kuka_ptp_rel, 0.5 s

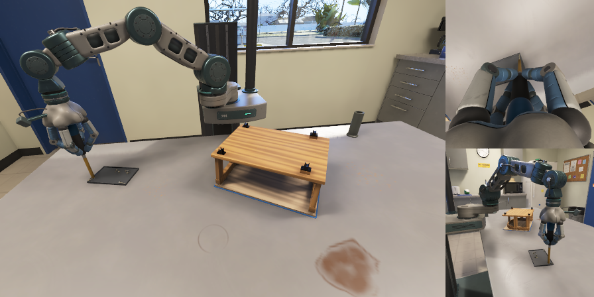R joints 22 47 49 64 0 68 100, 389 -528 129, 0 0 -100, -98 -18 0, 18, tips 0 -18 155, 19 0 155, 0 18 155, -19 0 155. Torso joints 569. Base. Camera 1024 -125 448, -86 10 -51, 14 99 -4

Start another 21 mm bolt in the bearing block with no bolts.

PTP_REL {A1 -0.63, A2 0.50, A3 -1.93, A4 3.39, A5 -0.37, A6 -1.75, A7 14.69}
GRIP(3.0)
SET_index({index_x -0.1, index_y 0.0, index_z -1.0})
